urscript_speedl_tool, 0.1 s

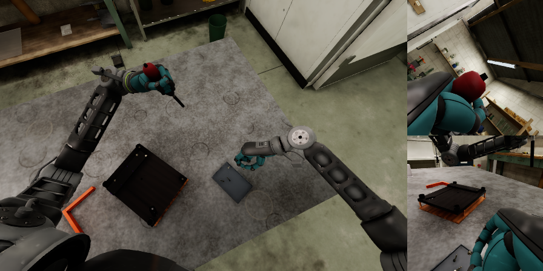R 148 634 117, -25 85 -46, -92 -6 39, 0, tips 18 41 105, 19 53 107, 6 45 63, -10 43 56. L -91 365 257, 57 -16 -81, -76 28 -59, 0, tips 35 -64 102, 20 -39 67, 6 -38 67, -10 -35 61. Base. Camera 736, 0 93 36, 100 0 0

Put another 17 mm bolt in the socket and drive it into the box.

speedl(in_tool([-0.033, 0.017, -0.022, -0.30, 0.35, 0.50]), a=5) # right
rq_move(255) # right
set_thumb([0.000, 0.000, 0.000]) # right
set_index([0.000, 0.000, 0.000]) # right
set_middle([0.000, 0.000, 0.000]) # right
set_ring([0.000, 0.000, 0.000]) # right
speedl(in_tool([-0.037, -0.006, 0.093, 0.00, 0.05, 0.07]), a=5) # left
rq_move(255) # left
set_thumb([0.000, 0.000, 0.000]) # left
set_index([0.000, 0.000, 0.000]) # left
set_middle([0.000, 0.000, 0.000]) # left
set_ring([0.000, 0.000, 0.000]) # left
set_base([0.000, 0.000, 0.00])
